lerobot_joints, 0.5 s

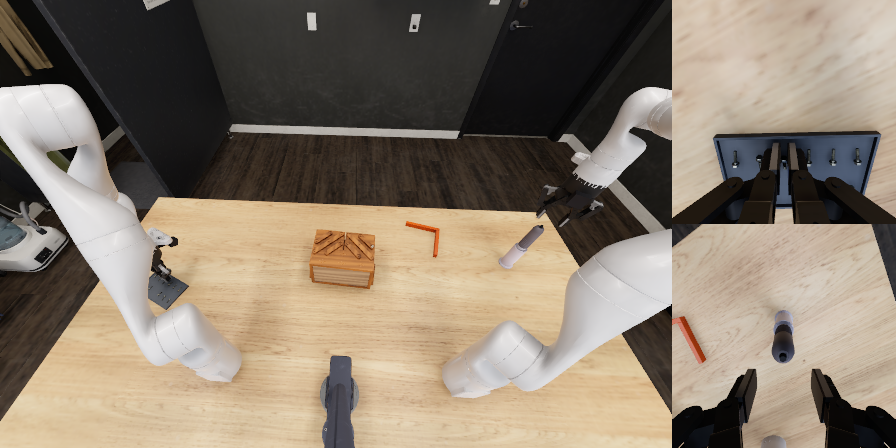R joints -47 24 -19 84 8 73 -2, 439 -593 1030, 0 0 -100, -50 -87 0, 50. L joints -34 38 18 118 -15 27 87, 308 619 790, -7 3 -100, -43 -90 0, 6. Camera -83 4 1581, 64 4 -77, 6 -100 0
{"right_j1.pos": -47.3, "right_j2.pos": 24.0, "right_j3.pos": -18.5, "right_j4.pos": 84.5, "right_j5.pos": 7.7, "right_j6.pos": 72.8, "right_j7.pos": -1.8, "right_grip.pos": 58, "left_j1.pos": -34.0, "left_j2.pos": 37.7, "left_j3.pos": 17.6, "left_j4.pos": 118.2, "left_j5.pos": -14.8, "left_j6.pos": 27.5, "left_j7.pos": 86.8, "left_grip.pos": 7}

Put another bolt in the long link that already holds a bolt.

{"right_j1.pos": -47.3, "right_j2.pos": 24.0, "right_j3.pos": -18.5, "right_j4.pos": 84.5, "right_j5.pos": 7.7, "right_j6.pos": 72.8, "right_j7.pos": -1.9, "right_grip.pos": 58, "left_j1.pos": -24.6, "left_j2.pos": 28.7, "left_j3.pos": 20.4, "left_j4.pos": 116.3, "left_j5.pos": -11.4, "left_j6.pos": 41.4, "left_j7.pos": 81.7, "left_grip.pos": 6}
